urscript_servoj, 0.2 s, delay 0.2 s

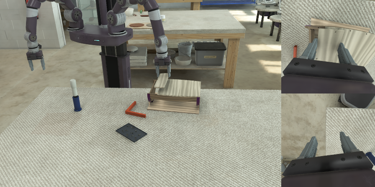R joints 12 30 38 93 0 19 -46, 413 -265 181, 0 0 -100, -56 83 0, 68. L joints 77 39 30 94 -7 13 -57, 145 568 162, -1 7 -100, -24 97 7, 61. Torso joints 823. Base. Camera 1558 1189 841, -77 -44 -46, -47 88 -4
servoj([0.2137, 0.5249, 0.6608, 1.6302, 0.0027, 0.3232, -0.8029]) # right
rq_move(71) # right
servoj([1.3417, 0.6808, 0.5266, 1.6337, -0.1152, 0.2324, -0.9937]) # left
rq_move(90) # left
set_torso([0.823])
set_base([0.000, 0.000, 0.0000])

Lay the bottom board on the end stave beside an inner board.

servoj([0.2129, 0.5224, 0.6619, 1.6327, 0.0012, 0.3213, -0.8006]) # right
servoj([1.3436, 0.6817, 0.5255, 1.6333, -0.1104, 0.2330, -0.9999]) # left
rq_move(117) # left
set_base([0.017, -0.039, 0.0148])
